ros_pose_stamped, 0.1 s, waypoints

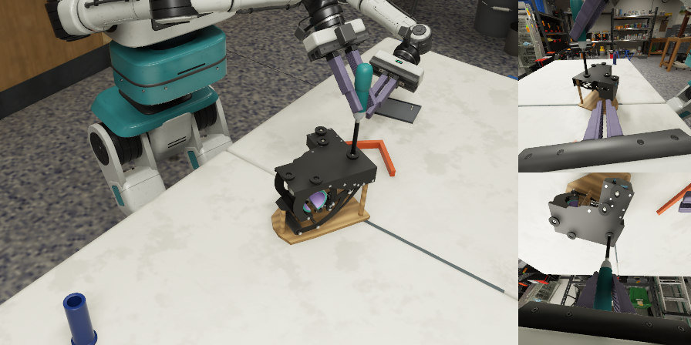R 585 118 295, 70 -6 -71, 9 100 0, 29. L 475 274 157, 19 -91 -38, -96 -25 11, 8. Base. Camera 1258 -737 971, -59 51 -63, 64 77 2
right_pose: {position: {x: 0.5848, y: 0.1177, z: 0.2949}, orientation: {x: 0.041, y: 0.923, z: -0.018, w: 0.382}}
right_gripper: {position: 0.0291}
left_pose: {position: {x: 0.4748, y: 0.2736, z: 0.1571}, orientation: {x: 0.674, y: -0.485, z: 0.411, w: 0.377}}
left_gripper: {position: 0.0076}
base: {forward: 0.0000, left: 0.0000, turn_left: 0.000}

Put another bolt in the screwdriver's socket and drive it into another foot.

right_pose: {position: {x: 0.5848, y: 0.1177, z: 0.2889}, orientation: {x: 0.039, y: 0.924, z: -0.018, w: 0.380}}
right_gripper: {position: 0.0002}
left_pose: {position: {x: 0.4492, y: 0.3210, z: 0.1371}, orientation: {x: 0.761, y: -0.468, z: 0.307, w: 0.329}}
left_gripper: {position: 0.0088}
